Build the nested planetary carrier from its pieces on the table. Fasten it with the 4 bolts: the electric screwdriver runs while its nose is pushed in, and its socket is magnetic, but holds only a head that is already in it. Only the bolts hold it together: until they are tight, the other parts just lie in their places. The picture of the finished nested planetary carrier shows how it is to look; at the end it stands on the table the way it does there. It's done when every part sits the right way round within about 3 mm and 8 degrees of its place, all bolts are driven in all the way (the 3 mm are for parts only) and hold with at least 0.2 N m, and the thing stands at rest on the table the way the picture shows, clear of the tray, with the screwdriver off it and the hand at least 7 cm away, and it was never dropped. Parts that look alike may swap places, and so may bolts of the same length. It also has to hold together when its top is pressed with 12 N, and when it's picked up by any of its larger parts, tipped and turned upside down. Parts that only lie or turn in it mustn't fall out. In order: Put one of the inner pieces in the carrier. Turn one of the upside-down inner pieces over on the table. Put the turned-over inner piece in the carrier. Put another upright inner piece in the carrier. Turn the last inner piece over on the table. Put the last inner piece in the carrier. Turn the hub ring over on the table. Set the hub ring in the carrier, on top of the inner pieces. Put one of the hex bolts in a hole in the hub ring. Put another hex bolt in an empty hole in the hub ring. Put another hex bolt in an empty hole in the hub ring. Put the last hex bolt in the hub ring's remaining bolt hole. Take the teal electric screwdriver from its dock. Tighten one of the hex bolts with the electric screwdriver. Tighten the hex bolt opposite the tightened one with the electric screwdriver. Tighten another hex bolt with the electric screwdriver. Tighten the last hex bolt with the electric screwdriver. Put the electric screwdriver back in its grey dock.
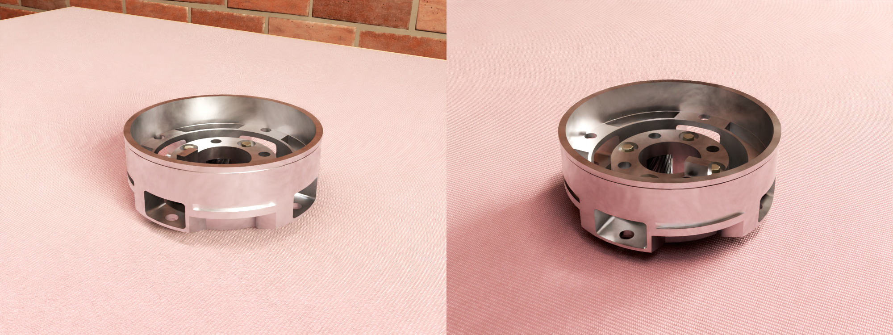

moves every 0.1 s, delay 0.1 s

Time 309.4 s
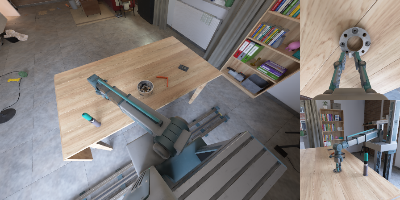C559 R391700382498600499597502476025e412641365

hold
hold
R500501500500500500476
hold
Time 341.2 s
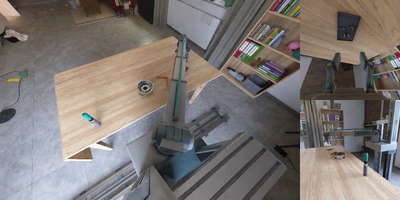C559 R599679490550586490528495596051e568630471

R496520505499481483500
R495520505499482482492
R495520505498483482500
R495520505498484482493
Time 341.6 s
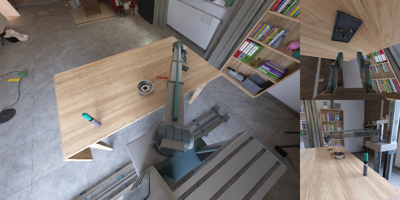C559 R598686491566575501507492599034e559641466

R494520506497484481500
R494520506497485481494
R495519505496486481500
R495518504496488483500
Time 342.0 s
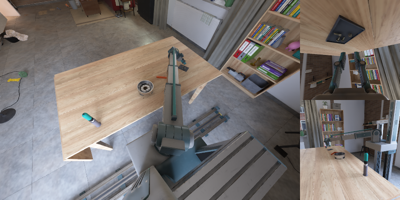C559 R597692493579560512489496599020e551654463

R496516504496490485500
R497515503497493488500
R498515501498495492500
R499515500499497496503
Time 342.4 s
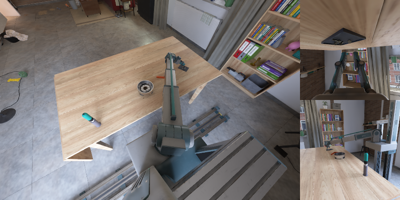C559 R597698494586547518478502598020e547664461

R500511500500499498503
R500506500500500499497
hold
hold
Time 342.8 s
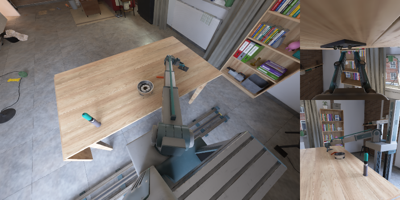C559 R597701494587545519477503597017e547668460

hold
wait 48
R500501500
R500503500500499500500
R500505500500498500500
